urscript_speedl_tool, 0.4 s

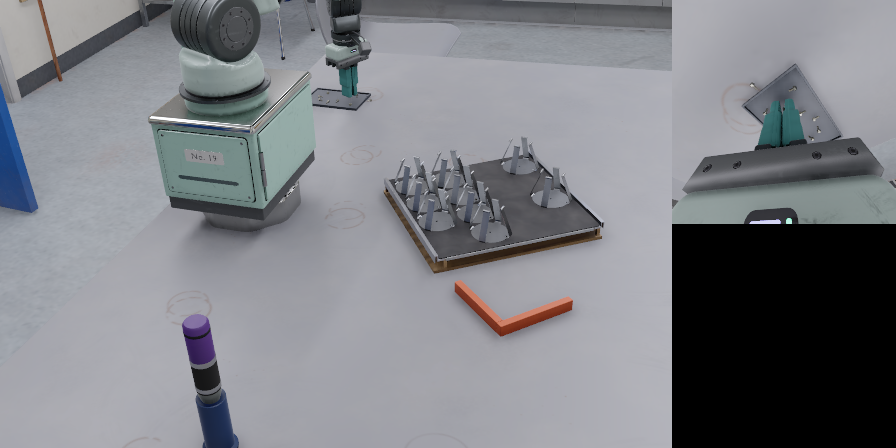R -24 781 1880, 0 100 0, -77 0 -64, 6. Camera 812, -4 52 85, 100 7 0

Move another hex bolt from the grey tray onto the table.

speedl(in_tool([0.009, -0.001, -0.003, 0.00, 0.00, 0.55]), a=5)
rq_move(255)
